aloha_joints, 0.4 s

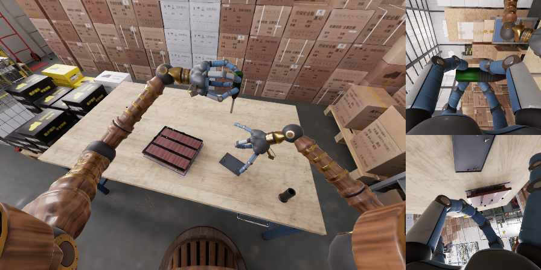R joints 83 53 -98 119 82 -64 -70, 591 -196 156, 24 68 -70, -27 74 62, 0, tips 0 -8 162, 134 0 167, 0 8 162, -135 0 167. L joints 32 56 -60 101 122 -56 -5, 638 -130 527, -17 -99 -1, -70 13 -70, 40, tips 0 31 177, 31 2 177, -1 -28 177, -29 -1 177. Torso joints 355. Base. Head 0 50. Camera 114 -2 835, 64 0 -77, 0 -100 0
[0.551, 0.975, -1.040, 1.770, 2.126, -0.984, -0.090, 0.20, 0.000, 0.031, 0.177, 0.031, 0.002, 0.177, -0.001, -0.028, 0.177, -0.029, -0.001, 0.177, 1.455, 0.928, -1.707, 2.072, 1.430, -1.118, -1.227, 0.00, 0.000, -0.008, 0.162, 0.134, 0.000, 0.167, 0.000, 0.008, 0.162, -0.135, 0.000, 0.167, 0.355, 0.000, 0.000, 0.000, 0.001, 0.874]

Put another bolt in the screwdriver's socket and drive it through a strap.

[0.550, 0.972, -1.040, 1.771, 2.124, -0.981, -0.091, 0.13, -0.003, 0.011, 0.166, -0.001, -0.018, 0.157, 0.018, 0.003, 0.156, 0.002, 0.017, 0.157, 1.501, 0.858, -1.687, 2.049, 1.507, -1.103, -1.067, 0.00, 0.000, -0.007, 0.161, 0.134, 0.000, 0.167, 0.000, 0.007, 0.161, -0.134, 0.000, 0.166, 0.355, 0.000, 0.000, 0.000, -0.002, 0.875]
